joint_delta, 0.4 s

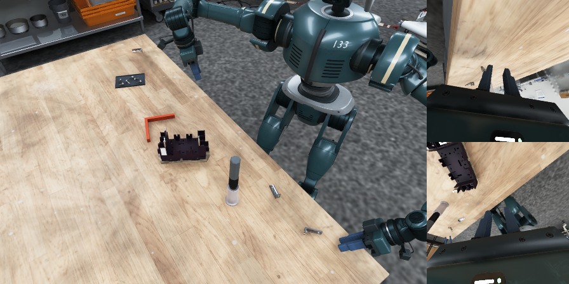R joints 100 81 -82 116 -65 106 91, 326 -337 1048, -17 20 -97, -77 -64 0, 28. L joints 42 70 -66 87 124 -41 71, 490 330 808, 39 -62 -68, 89 8 44, 24. Torso joints 375. Base. Camera 997 223 1654, -54 -39 -75, -59 81 0

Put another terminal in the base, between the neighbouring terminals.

L458466520467643447580500 B500500500
